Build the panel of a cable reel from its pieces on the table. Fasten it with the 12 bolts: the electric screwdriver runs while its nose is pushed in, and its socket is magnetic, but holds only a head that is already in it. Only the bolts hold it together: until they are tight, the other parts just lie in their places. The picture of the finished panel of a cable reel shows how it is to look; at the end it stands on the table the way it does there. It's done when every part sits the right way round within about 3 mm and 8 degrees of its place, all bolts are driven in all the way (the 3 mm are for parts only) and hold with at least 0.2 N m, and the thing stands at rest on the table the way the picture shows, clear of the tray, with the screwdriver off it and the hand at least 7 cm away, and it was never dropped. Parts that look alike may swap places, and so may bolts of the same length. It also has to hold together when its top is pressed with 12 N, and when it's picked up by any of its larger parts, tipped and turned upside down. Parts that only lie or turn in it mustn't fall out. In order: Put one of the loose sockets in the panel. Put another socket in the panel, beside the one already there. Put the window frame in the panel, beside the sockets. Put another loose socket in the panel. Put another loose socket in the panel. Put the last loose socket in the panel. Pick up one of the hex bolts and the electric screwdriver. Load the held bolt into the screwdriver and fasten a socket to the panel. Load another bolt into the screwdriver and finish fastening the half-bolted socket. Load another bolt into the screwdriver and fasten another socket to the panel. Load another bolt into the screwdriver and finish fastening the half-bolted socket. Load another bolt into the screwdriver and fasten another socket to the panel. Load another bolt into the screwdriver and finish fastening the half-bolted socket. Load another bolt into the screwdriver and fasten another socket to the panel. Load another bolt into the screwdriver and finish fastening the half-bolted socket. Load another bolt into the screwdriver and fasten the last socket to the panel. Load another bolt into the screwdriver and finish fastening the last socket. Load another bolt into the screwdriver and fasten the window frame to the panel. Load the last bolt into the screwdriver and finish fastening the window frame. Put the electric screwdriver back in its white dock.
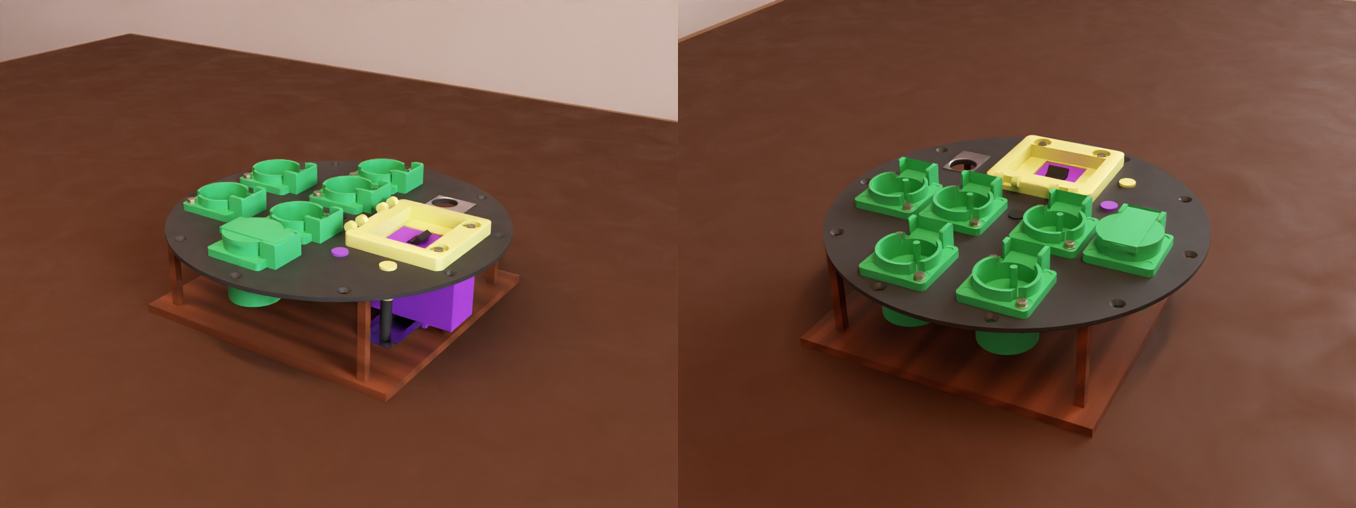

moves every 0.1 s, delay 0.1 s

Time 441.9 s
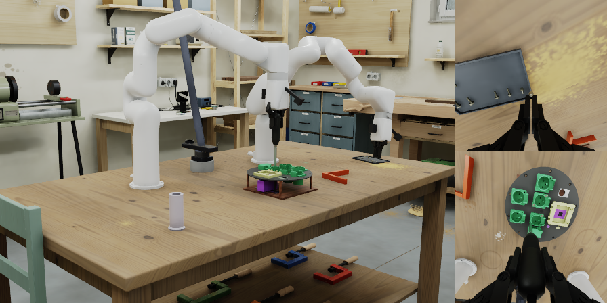C511 R544570744500600498440498420031e440488744 L666617849486597480528484405002e586504838

L471495470485520491500
L471495470484520492500
R499505500 L470495469484521492500
L470494469484521492500
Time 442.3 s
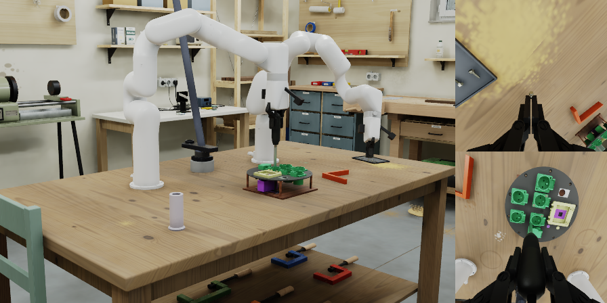C511 R544570744500600498440499420031e439488744 L654615835489592462495462408002e576496845

R499505500 L470496469484521492500
L470497469484521492500
R499505500 L468497468484522492500
L470497470484521492500
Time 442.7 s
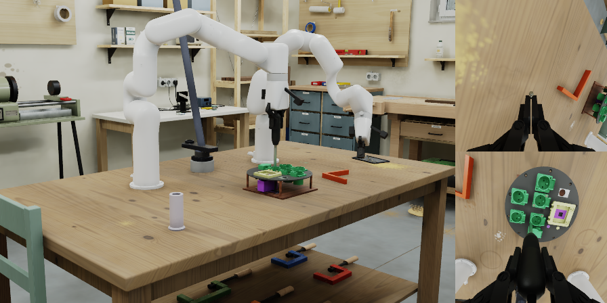C511 R544571744500600498440499420031e439488744 L641613821485582446461444426002e570493849

R499505500 L470496469484521492500
L469495469484521492500
R499505500 L471494470484521492500
L470495471484521492500
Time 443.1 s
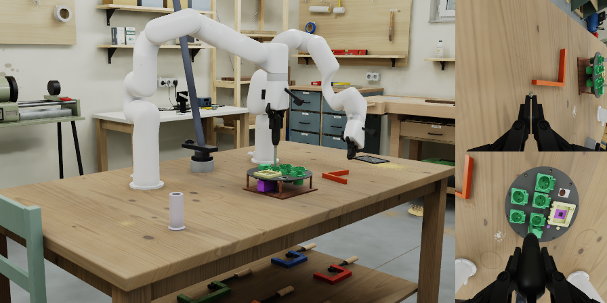C511 R544571744500600498440499420031e439488744 L628611808475571434435437457002e568492849

L470495470484521492500
R499505500 L469495469484521492500
L469495469485521492500
R499505500 L470496471485521492500
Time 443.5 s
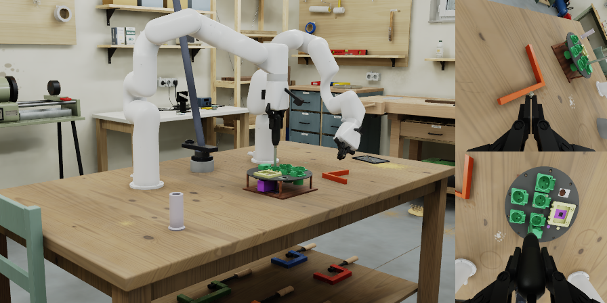C511 R544571744500600498440499420031e439488744 L615609795461558428420441495002e569492847

L472496471484521492500
R499506500 L471496470484521492500
L470495471485521492500e504505485
L469495470484521492500
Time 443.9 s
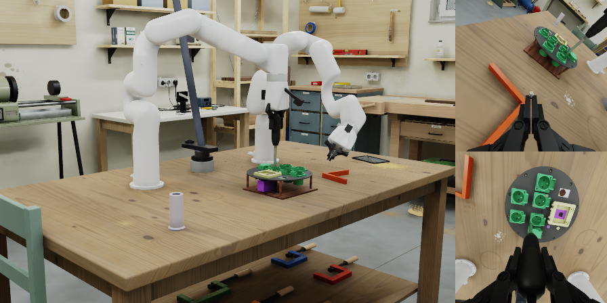C511 R544571744500600498440499420031e439488744 L602607782446548431417454533002e571494843

L469496468484521492500
R499506500 L471497470485521492500
L470497471485521492500
L473497474486519493500
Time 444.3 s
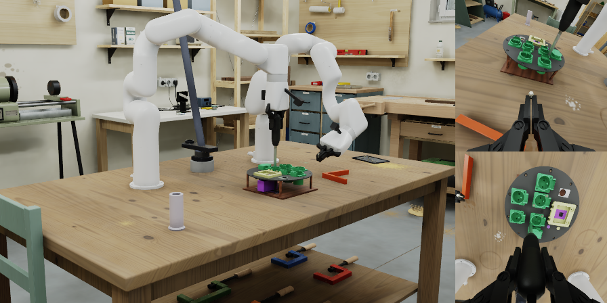C511 R544571744500600498440499420031e439488744 L588605769430540441430476567002e573497837

R500506500 L476497477488516494500
L482497482490513495500
L489498488493508496500
R499506499 L494499493496504498500
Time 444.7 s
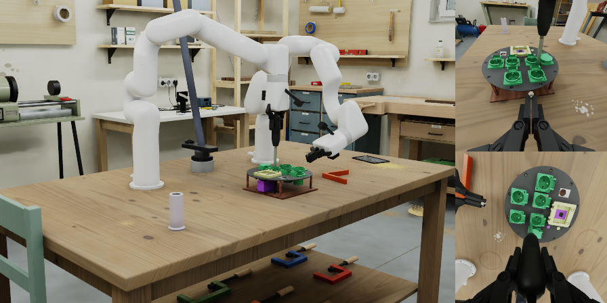C511 R544572744499600498440498420031e440488745 L578604759420537452447496585002e573499831

L498499496499502499500
hold
L500500500500500500500
hold
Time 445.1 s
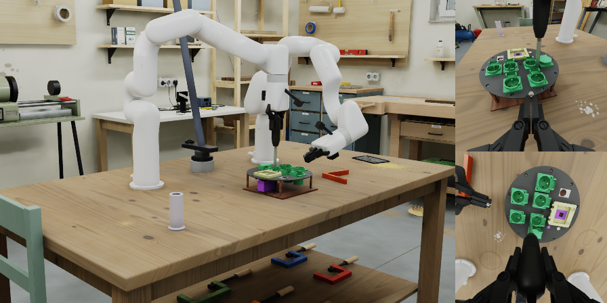C511 R544572744500600499440499420031e440488745 L576604757419537455451500587002e573499831

hold
hold
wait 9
R499504500
R499503500
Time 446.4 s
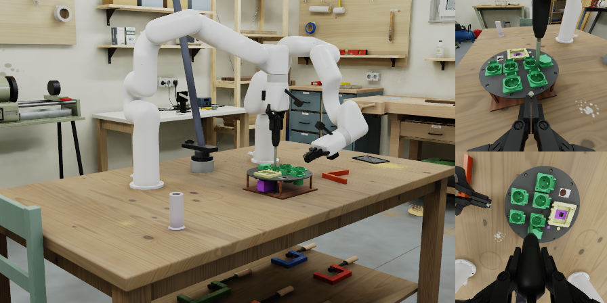C511 R544572744500600499440499420031e440488745 L576604757419537454451500587002e573499831

R499501500
R499500499
R499499499500498500500
R499499499500497500500
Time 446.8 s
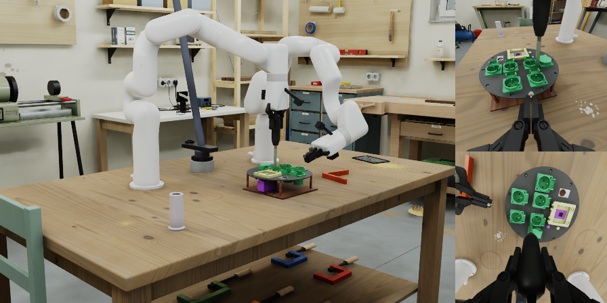C511 R544571744500600498440499420031e439488744 L576604757419537454451500587002e573499831

R499498500499497500500
R500496500
R500494499
R501491499
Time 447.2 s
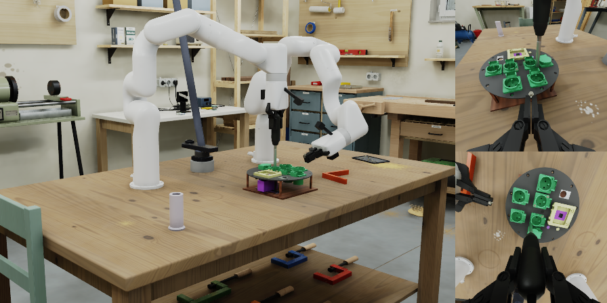C511 R544571745501600498444499417031e439488744 L576604757419537454451500587002e573499831

R500491500
R498494502
R497494503
R497494503
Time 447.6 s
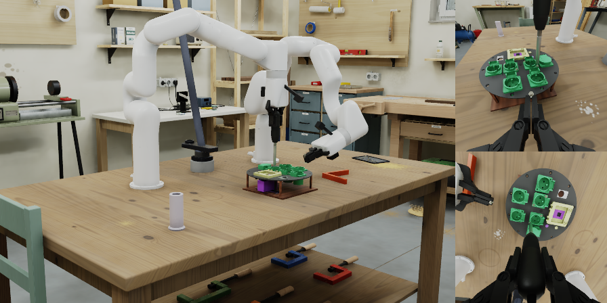C511 R544568745500600498443498418031e438488744 L576604757419537454451500587002e573499831

hold
hold
hold
hold
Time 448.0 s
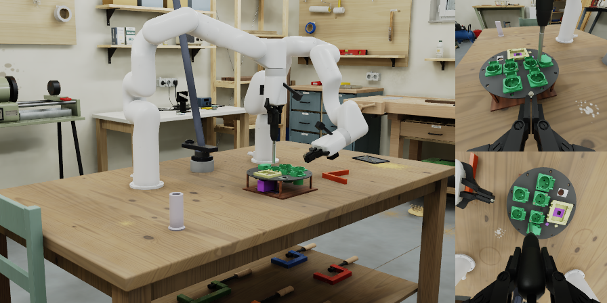C511 R543567745500600498443498418031e437488743 L576604757419537454451500587002e573499831

hold
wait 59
R501498500500499500500
R502495501
R506492503500498500500
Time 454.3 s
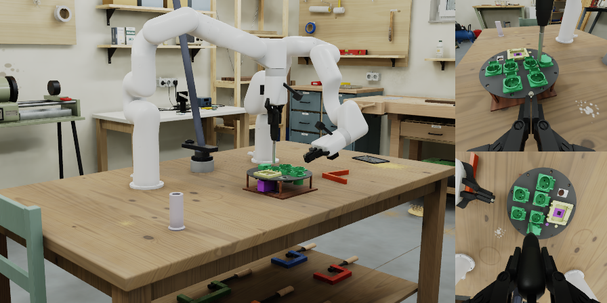C511 R543566745500600498444498417031e437488743 L576604757419537454451500587002e573499831

R512490505500497500500
R520488508500495500500
R528487511500492500500
R535488513500491500500e532511521
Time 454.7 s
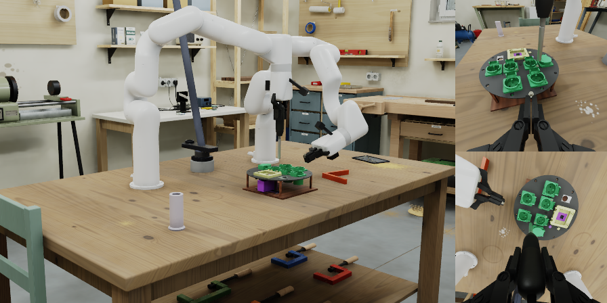C511 R549562748500600498449498414031e442489746 L576604757419537454451500587002e573499831

R538488515500490500500
R536489514500490500500
R532489512500491499500
R525492509500493499500
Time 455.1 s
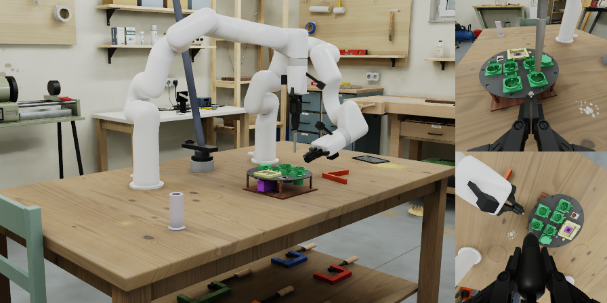C511 R565557754500600498462498407031e456495754 L576604757419537454451500587002e573499831

R517494506500496499500
R510497503500498500500
hold
R501498501
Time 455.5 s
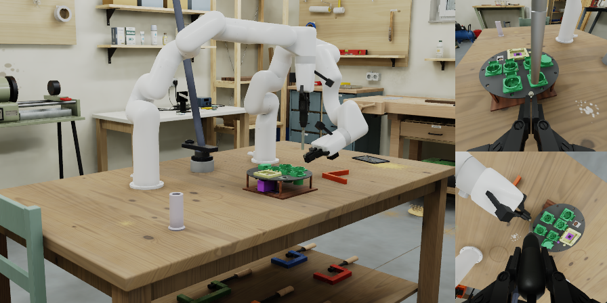C511 R571556756500600498468498405031e465500756 L576604757419537454451500587002e573499831

hold
hold
hold
hold
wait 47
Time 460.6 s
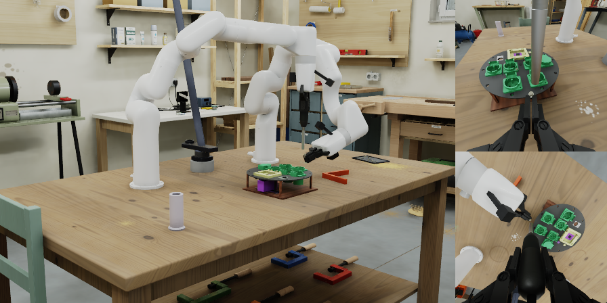C511 R571555756500600498468498405031e465500756 L576604757419537454451500587002e573499831

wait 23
R500500500
R502502499
R504505499
R504507499
R504507499
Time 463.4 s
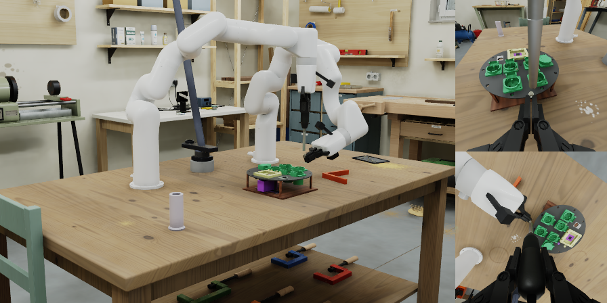C511 R572557756500600498468498405031e466500756 L576604757419537454451500587002e573499831

R502506499
R500504499500499500500
R500502500500497499500
R500501500500496500500 L500499500
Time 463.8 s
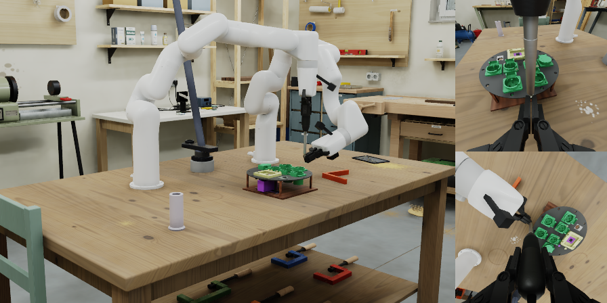C511 R573559755500600498469498405031e466501756 L576604757419537454451500587002e573499831

R499501500500497500500
hold
R500500500500502500500
R501501501500506501500
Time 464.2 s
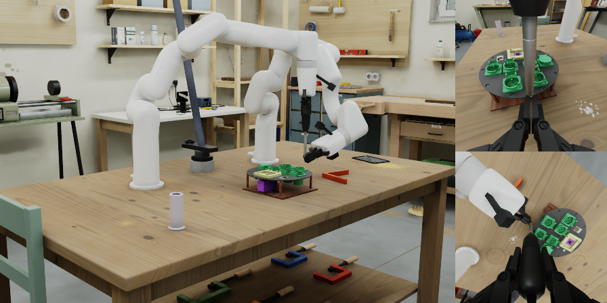C511 R573559755501600498472498404031e466500756 L576604757419537454451500587002e573499831

R500501501500507500500
R499501501500506500500
R499501500500501500500
R499501500500497500500
